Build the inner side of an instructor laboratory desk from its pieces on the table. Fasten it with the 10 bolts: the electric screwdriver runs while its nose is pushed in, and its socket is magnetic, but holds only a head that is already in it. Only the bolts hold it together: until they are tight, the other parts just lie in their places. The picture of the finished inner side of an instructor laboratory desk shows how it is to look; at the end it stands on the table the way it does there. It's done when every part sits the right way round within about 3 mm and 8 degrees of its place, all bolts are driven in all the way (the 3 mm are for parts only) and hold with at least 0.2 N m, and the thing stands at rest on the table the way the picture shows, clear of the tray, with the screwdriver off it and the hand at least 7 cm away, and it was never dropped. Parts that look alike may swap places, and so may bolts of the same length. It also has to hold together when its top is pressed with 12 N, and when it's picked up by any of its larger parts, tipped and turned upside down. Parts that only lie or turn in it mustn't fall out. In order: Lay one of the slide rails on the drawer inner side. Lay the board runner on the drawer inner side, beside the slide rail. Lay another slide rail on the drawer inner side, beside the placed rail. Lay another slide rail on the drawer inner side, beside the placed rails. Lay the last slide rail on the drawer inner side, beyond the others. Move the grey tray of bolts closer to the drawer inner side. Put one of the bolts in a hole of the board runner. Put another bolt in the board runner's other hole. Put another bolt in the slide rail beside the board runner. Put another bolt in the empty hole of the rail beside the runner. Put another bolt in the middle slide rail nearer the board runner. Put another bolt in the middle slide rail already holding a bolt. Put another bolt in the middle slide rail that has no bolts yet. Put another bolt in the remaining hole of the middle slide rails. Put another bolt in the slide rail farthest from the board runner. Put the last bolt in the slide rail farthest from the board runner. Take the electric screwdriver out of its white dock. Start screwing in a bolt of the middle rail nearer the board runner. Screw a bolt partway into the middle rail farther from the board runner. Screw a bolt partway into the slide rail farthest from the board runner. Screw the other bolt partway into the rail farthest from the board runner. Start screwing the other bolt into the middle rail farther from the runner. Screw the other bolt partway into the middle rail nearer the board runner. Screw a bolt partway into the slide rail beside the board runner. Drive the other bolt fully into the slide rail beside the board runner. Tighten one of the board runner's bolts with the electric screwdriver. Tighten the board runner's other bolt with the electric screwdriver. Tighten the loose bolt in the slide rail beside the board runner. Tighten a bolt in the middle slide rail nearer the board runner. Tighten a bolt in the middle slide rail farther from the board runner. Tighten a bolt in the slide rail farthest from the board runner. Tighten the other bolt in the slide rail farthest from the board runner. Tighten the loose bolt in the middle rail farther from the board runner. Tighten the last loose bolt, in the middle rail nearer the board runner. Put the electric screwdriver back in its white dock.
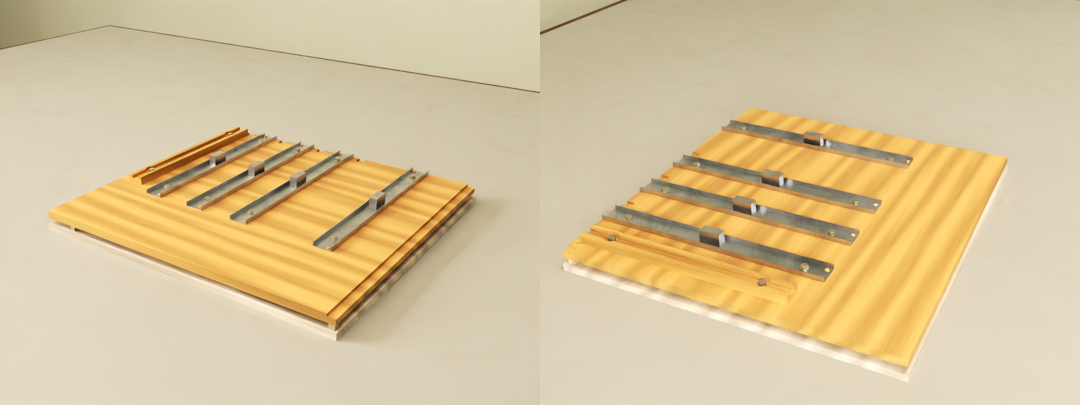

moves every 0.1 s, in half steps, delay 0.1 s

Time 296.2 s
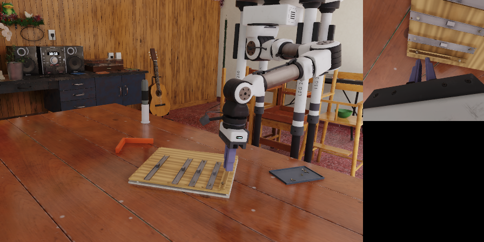C516 R542595456501600500476500597011e618512498

R603498516518448457500
R601498519521448460500
R601500523525448460500
R599496524529448463500e496502500
R595494526532450466500
